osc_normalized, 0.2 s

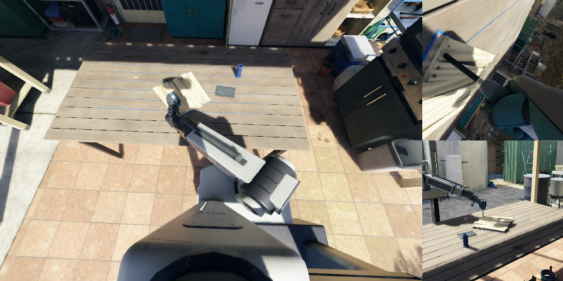R 591 395 141, 85 -46 -27, 44 89 -13, 0, tips 36 64 103, 19 31 77, 6 29 75, -8 25 71, -21 27 68. Base. Camera 5 176 884, 37 1 -93, 3 -100 0

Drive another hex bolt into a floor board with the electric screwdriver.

[0.004, -0.016, -0.004, 0.004, -0.009, 0.001, 1.00, 0.000, 0.000, 0.000, 0.000, 0.000, 0.000, 0.000, 0.000, 0.000, 0.000, 0.000, 0.000, 0.000, 0.000, 0.000, 0.000, 0.000, 0.000]
